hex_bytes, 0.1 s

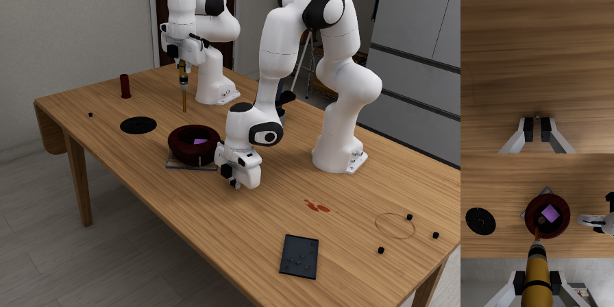R -145 521 1376, -1 100 -1, 66 0 -75, 29. L 38 847 1163, -4 100 -3, 62 0 -78, 9. Camera 859, 1 53 85, 100 -3 0

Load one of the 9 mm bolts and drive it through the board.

800800800800800800FFF800800800800800800FEE
